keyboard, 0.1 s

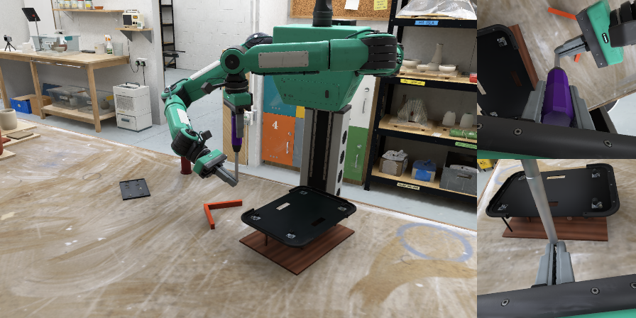R -12 524 1087, 77 45 -45, -51 1 -86, 2. L 1 358 1083, 4 100 1, -33 0 94, 29. Base. Camera 650, 0 38 92, 100 -1 0

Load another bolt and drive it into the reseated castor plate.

R> z2 L> e3 x29
